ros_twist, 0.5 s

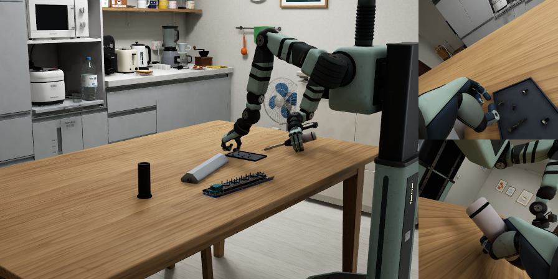R 336 -91 782, -49 32 -81, -23 85 47, 0, tips 13 41 100, 18 43 103, 4 30 98, -9 37 99. L 525 144 783, 8 -27 -96, -92 -40 4, 2, tips 15 -28 91, 16 -50 92, 6 -36 62, -9 -34 55. Base. Camera -771 1829 1326, 63 -75 -23, -76 -65 1

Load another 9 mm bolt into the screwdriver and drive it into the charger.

right_twist: {linear: {x: 0.000, y: 0.000, z: 0.000}, angular: {x: 0.00, y: 0.00, z: 0.00}}
right_gripper: {position: 0.000}
right_thumb: {thumb_x: 0.000, thumb_y: 0.000, thumb_z: 0.000}
right_index: {index_x: 0.000, index_y: 0.000, index_z: 0.000}
right_middle: {middle_x: 0.000, middle_y: 0.000, middle_z: 0.000}
right_ring: {ring_x: 0.000, ring_y: 0.000, ring_z: 0.000}
left_twist: {linear: {x: 0.005, y: -0.011, z: -0.010}, angular: {x: 0.02, y: 0.00, z: -0.12}}
left_gripper: {position: 0.002}
left_thumb: {thumb_x: 0.000, thumb_y: 0.000, thumb_z: 0.000}
left_index: {index_x: 0.000, index_y: 0.000, index_z: 0.000}
left_middle: {middle_x: 0.000, middle_y: 0.000, middle_z: 0.000}
left_ring: {ring_x: 0.000, ring_y: 0.000, ring_z: 0.000}
cmd_vel: {linear: {x: 0.000, y: 0.000}, angular: {z: 0.000}}
